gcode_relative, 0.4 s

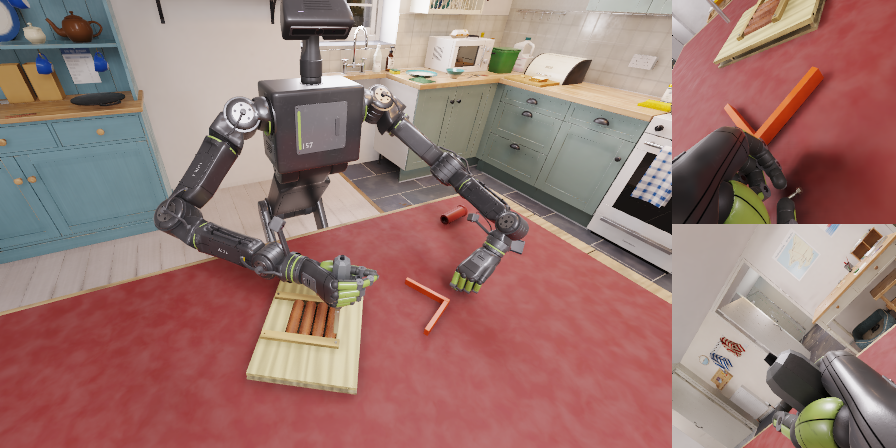R 579 -103 244, 25 97 4, 96 -25 8, 0, tips 15 51 122, 16 61 124, 6 43 78, -10 38 74, -22 36 71. L 543 253 7, 0 0 -100, -12 99 0, 1, tips 17 -35 106, 19 -59 107, 6 -43 74, -10 -40 66, -21 -39 60. Base. Camera 946 -368 681, -72 37 -58, 43 90 3

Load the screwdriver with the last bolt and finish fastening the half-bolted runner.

T1 G91 G1 X0.0 Y0.0 Z0.0 A0.0 B0.0 C0.0 S0.4
T2 G91 G1 X-1.5 Y-0.8 Z-6.8 A0.0 B0.0 C0.2 S1.3
